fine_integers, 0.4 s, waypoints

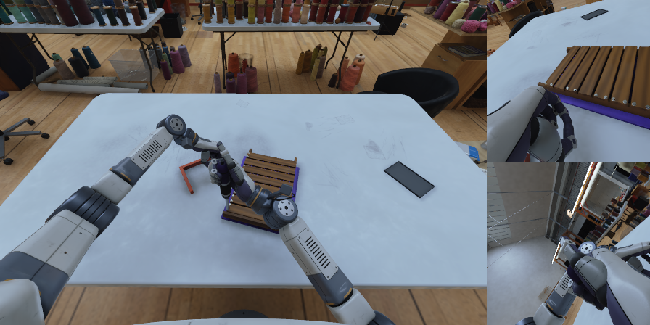R 433 104 253, -18 95 25, 97 14 18, 0, tips 67 95 78, 21 36 76, 5 34 73, -12 33 70, -29 45 71. L 606 96 55, -31 -17 -94, -49 87 0, 0, tips 18 -41 106, 20 -52 107, 7 -45 62, -10 -43 56, -22 -42 51. Base. Head 0 49. Camera 128 0 648, 65 0 -76, 0 -100 0
43320,10432,25345,-8114,-11926,-13159,0,6710,9504,7834,2114,3554,7605,472,3425,7320,-1166,3254,6971,-2900,4468,7094,60594,9615,5498,6994,-27017,1335,0,1803,-4135,10556,1961,-5248,10739,678,-4506,6249,-979,-4339,5566,-2171,-4159,5073,0,0,0,12,8620

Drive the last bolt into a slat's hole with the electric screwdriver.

43308,10433,25291,-8140,-11970,-13135,0,6421,9575,7971,2112,3583,7149,495,3711,6626,-1105,3584,6322,-2904,4449,6940,60572,9615,5514,6994,-27019,1332,0,1884,-4627,10306,2008,-4783,10495,678,-4509,6243,-991,-4299,5571,-2126,-4130,5106,-2,60,2,37,8620
